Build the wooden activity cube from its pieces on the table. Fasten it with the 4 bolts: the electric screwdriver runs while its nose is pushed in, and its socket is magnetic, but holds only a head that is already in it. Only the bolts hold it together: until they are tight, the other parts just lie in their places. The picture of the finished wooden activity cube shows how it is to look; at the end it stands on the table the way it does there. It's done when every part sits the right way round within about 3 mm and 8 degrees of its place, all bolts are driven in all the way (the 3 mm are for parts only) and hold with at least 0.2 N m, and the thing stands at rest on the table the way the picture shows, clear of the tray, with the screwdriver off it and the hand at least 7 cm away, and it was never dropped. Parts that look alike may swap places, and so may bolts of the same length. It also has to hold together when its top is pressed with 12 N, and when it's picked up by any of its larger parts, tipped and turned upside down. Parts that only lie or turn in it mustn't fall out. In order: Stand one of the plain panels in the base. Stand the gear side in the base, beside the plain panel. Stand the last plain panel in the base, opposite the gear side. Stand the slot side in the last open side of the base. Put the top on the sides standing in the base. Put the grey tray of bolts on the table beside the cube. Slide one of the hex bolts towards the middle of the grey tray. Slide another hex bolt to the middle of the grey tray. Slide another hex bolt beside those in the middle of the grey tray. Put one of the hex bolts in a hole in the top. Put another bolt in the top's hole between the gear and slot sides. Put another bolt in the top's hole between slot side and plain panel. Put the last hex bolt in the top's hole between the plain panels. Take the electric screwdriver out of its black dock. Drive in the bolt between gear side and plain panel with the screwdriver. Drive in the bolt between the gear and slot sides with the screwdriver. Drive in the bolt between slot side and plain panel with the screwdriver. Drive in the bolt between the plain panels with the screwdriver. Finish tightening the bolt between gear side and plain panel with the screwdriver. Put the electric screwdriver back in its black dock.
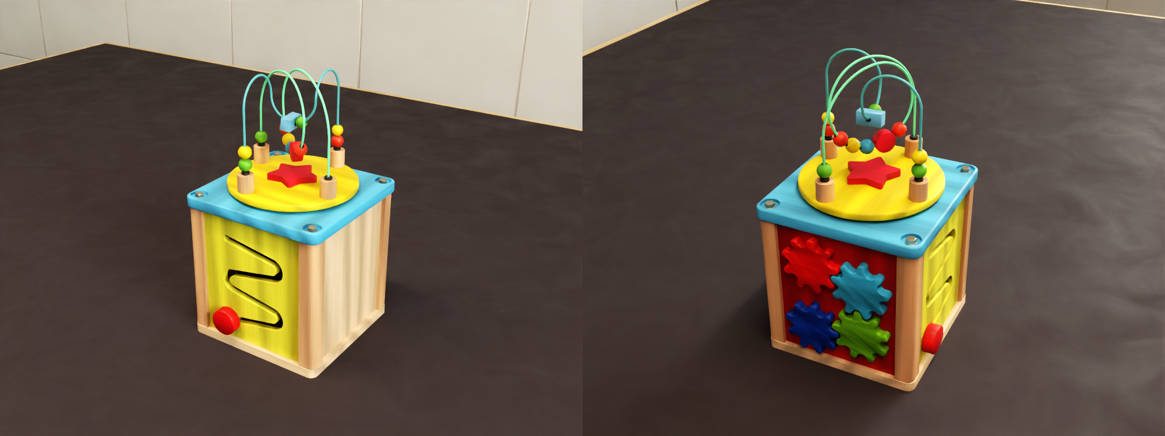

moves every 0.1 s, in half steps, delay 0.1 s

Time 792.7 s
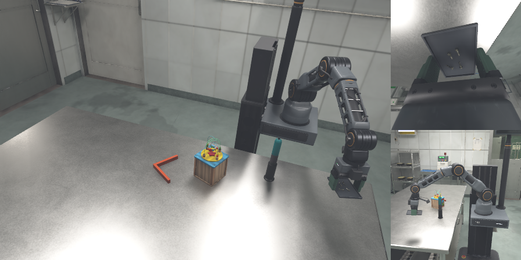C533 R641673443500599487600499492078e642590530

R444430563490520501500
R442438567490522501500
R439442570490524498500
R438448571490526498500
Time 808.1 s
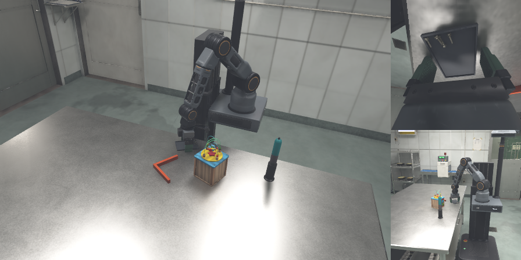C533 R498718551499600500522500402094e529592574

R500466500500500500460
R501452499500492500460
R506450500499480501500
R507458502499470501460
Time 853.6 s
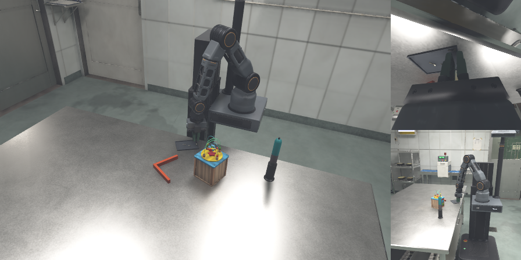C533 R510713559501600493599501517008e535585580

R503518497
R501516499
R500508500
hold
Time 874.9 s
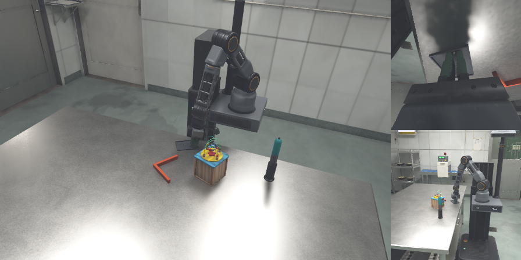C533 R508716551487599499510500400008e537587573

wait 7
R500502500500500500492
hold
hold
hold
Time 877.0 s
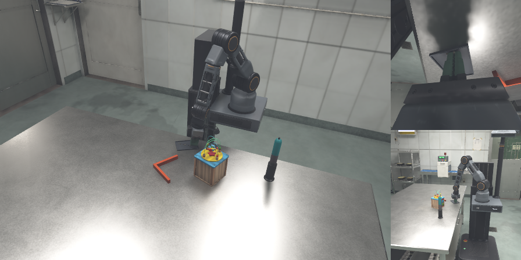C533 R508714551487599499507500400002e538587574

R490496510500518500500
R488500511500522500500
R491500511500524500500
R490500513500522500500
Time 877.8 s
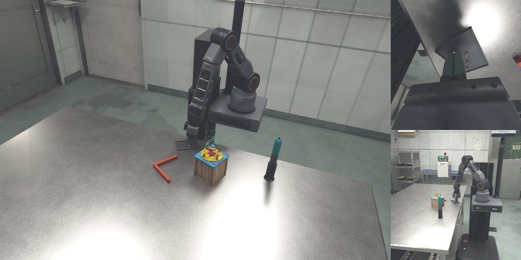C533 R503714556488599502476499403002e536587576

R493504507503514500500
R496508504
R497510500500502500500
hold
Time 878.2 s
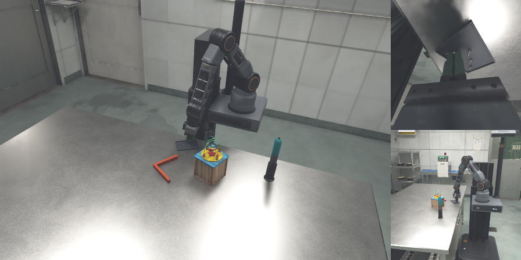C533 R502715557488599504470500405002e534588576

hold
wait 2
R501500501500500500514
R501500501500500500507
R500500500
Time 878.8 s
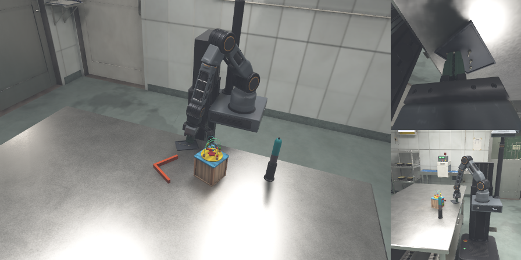C533 R502716557488599504470500405002e534588576

hold
hold
hold
hold
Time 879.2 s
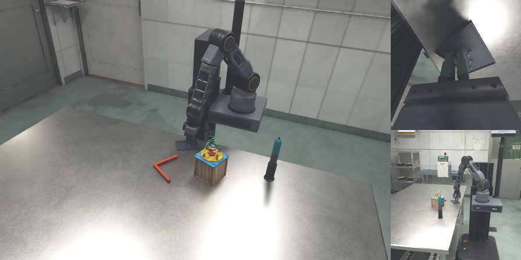C533 R502716557488599504470500405008e534588576

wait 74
R500492500500500500525
R500474500
R501458499501498499500
R501456499503492494500
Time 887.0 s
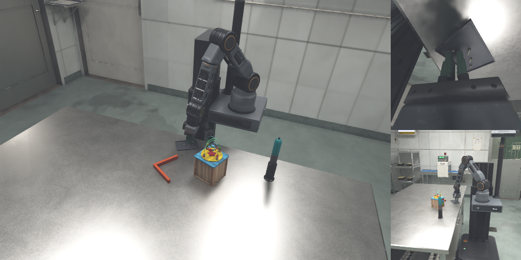C533 R502712557488599504470500405008e537585578

R501462499506486489500
R503470500509478483500
R506478500510472479500
R506482500510470479500
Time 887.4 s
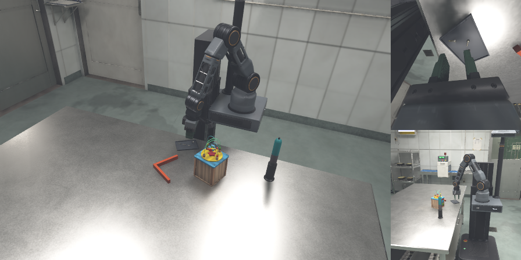C533 R503704557498600509486508401033e539582580

R506484503512472478500
R506486503512472478500
R504488501512470478500
R503490500512470478500
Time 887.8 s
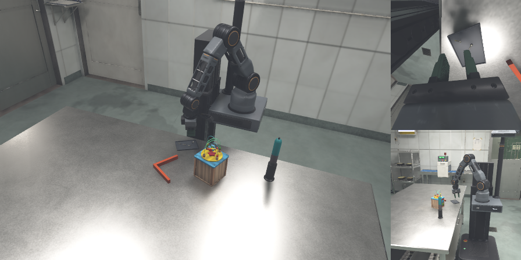C533 R504701557510598517506516402033e538584579

R504490501512472478500
R504492501510472479500
R506492500510470479500
R504494499512470478500
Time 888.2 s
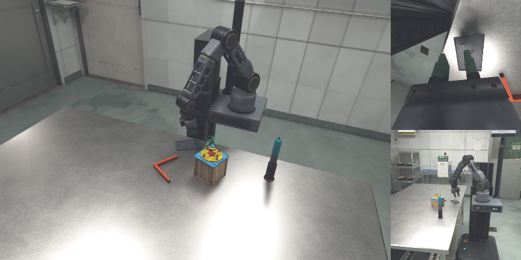C533 R505699557521593529533521408033e536586576

R503494500512470478500
R503496503512470478500
R503496503512470478500
R504498501512472480500
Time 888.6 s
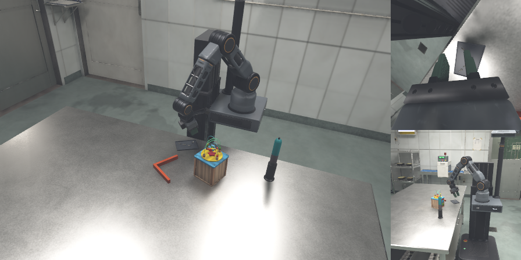C533 R506698558528587541553522418033e533591572

R504500501512472480500
R504502501512470478500
R501504501512470478500
R501504501512472478500
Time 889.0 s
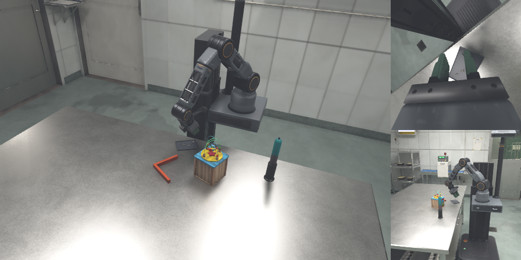C533 R506698558530577556575517436033e531595568

R501504501510472479500
R501508501510470479500
R501510501512470478500
R501512501512470478500
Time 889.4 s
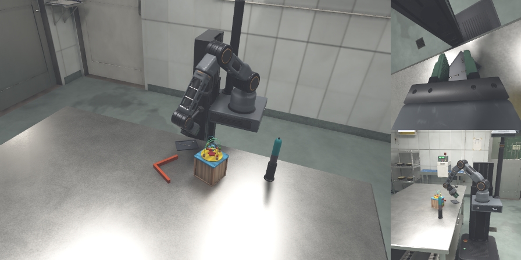C533 R507700558528567569589509455033e530601563

R500518500510474482500
R500532500509480486500
R500540503504486490500
R500542503
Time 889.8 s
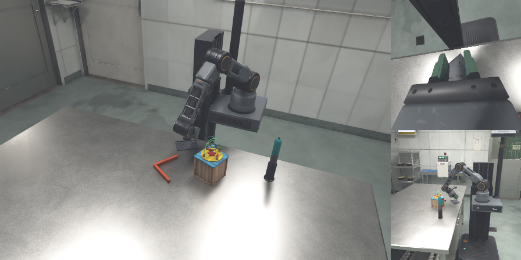C533 R507706558524560577595500470033e529608558

R501534501
R500520500
hold
hold
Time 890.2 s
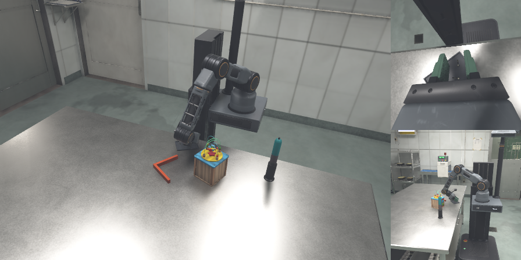C533 R507711558524560577596500470033e528611556

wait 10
R500500500501500499477
hold
hold
hold
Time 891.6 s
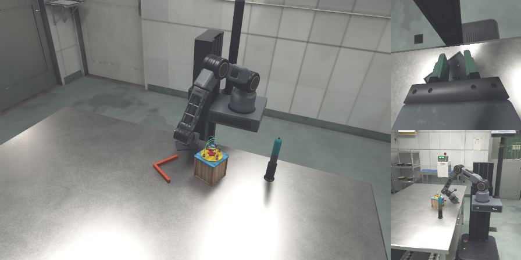C533 R507710558524559577595500470032e527612556

hold
hold
hold
hold
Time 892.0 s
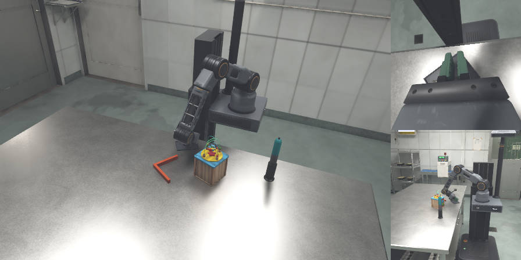C533 R507710558524559577595500470010e527612556

R501504501
R501516501
R501522501
R503518500
R503510500
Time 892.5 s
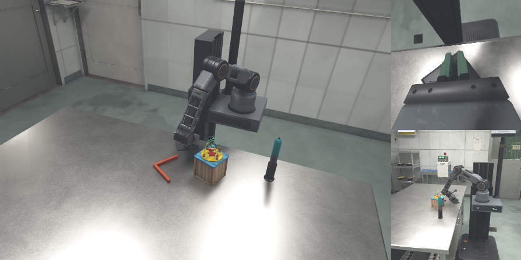C533 R507714559524559577595500470010e527614555

hold
hold
R500508500499500501500
hold
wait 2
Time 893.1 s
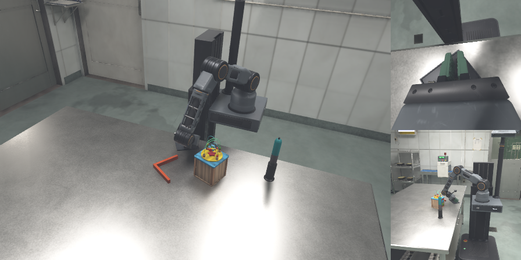C533 R507714558524559577596500470010e527614555

hold
R501508501500500500490
hold
hold
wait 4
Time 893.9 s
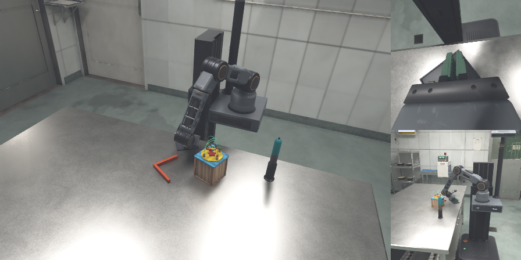C533 R507714558524559577596500470006e527614555

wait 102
R500496503
R500474503
R501450507499500501500
R504436521497502503500
R511434531491504505500
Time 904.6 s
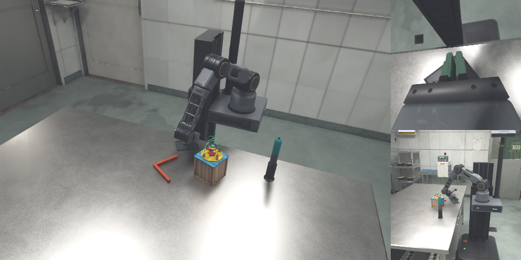C533 R507707560523560577595501470006e529606559

R518436533481510512500
R525440523474514519500
R530444508471514522500
R531450492471514522500
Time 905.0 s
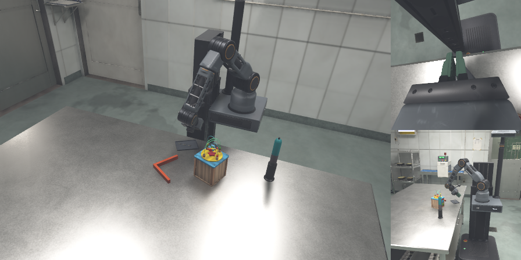C533 R511693565521573565593506463006e538588571

R536456480470514521500
R539458471470514521500
R540460461470514521500
R542462451470514521500
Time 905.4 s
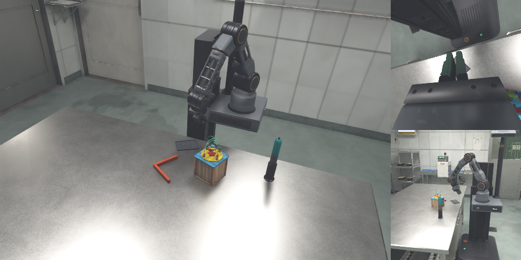C533 R520683559513590543586511450006e552576582

R542462446471514522500
R544464441471514522500
R544470436470514521500
R542476429470514521500
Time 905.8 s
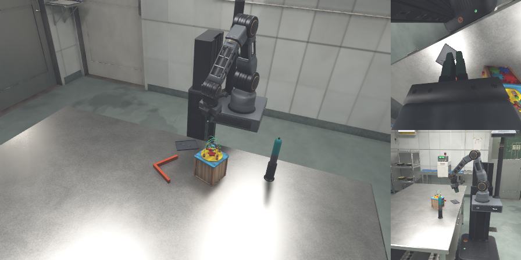C533 R528676549502597525579513441006e563571591

R541480424470514521500
R541484422470514521500
R538486419470514521500
R534490417468514522500
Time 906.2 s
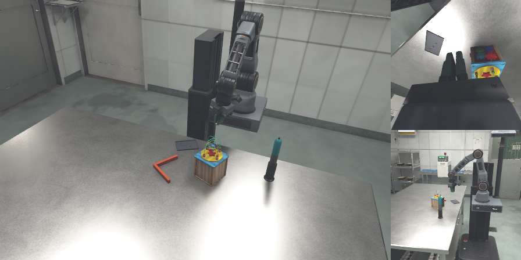C533 R538671531486599501570510429006e569570593

R531498417468514522500
R528504420470512521500
R523510423474512519500
R517518425476510518500
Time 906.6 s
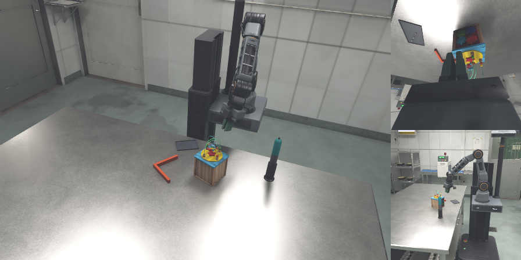C533 R544671516473595484562505422006e571571588

R514528422478510515500
R509536428483506511500
R504544446491504505500
R499546470
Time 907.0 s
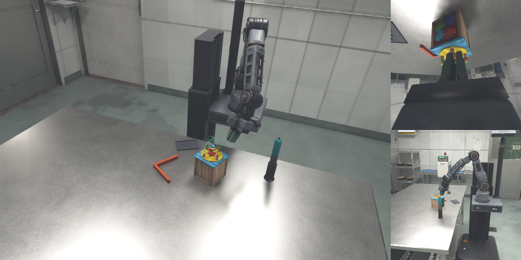C533 R547677501463589474557499418006e571576575

R497544489499500501500
R499534496
R500518500
hold
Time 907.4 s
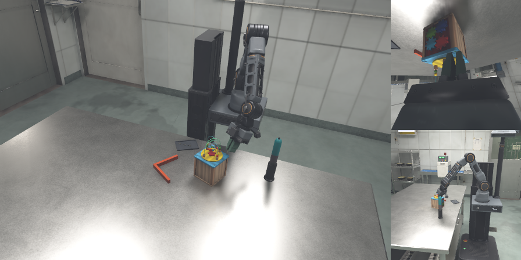C533 R546685498462589473557499418006e571579569

hold
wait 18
R499502501
R499508501
R500514503
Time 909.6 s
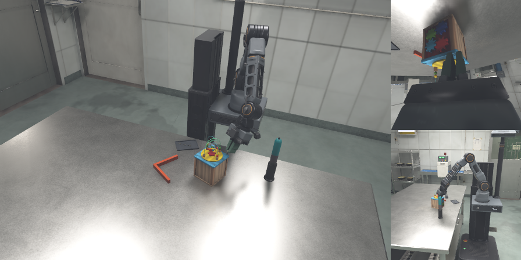C533 R546686499463589473557499418006e571579569

R500514503
R499512501
R500510500
R500508500
